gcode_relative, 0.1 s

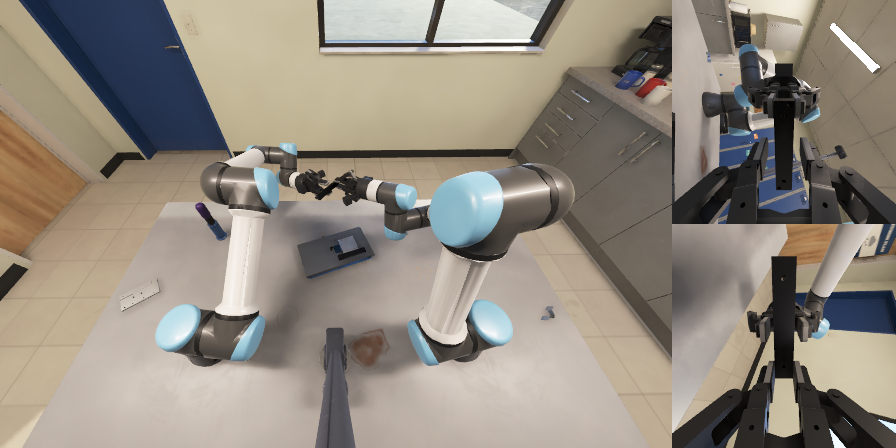R 564 -29 1011, 60 72 -34, 22 26 94, 20. L 560 32 995, -60 -72 34, 23 26 94, 36. Camera -86 -1 1616, 60 -1 -80, -1 -100 0

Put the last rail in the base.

T1 G91 G1 X0.0 Y0.0 Z0.0 A0.0 B0.0 C0.0 S0.0
T2 G91 G1 X0.0 Y0.0 Z0.0 A0.0 B0.0 C0.0 S34.9
